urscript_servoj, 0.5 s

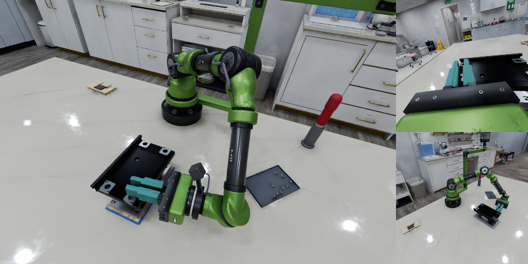R joints -54 65 -24 80 -93 118 -82, 432 94 118, 18 -98 4, -98 -18 1, 12. Camera 607 294 500, -70 -25 -67, -38 92 6
servoj([-0.9374, 1.1310, -0.4168, 1.4002, -1.6266, 2.0583, -1.4390])
rq_move(224)

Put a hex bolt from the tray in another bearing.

servoj([-0.9541, 0.9793, -0.2197, 1.4604, -1.7192, 2.0593, -1.5516])
rq_move(207)
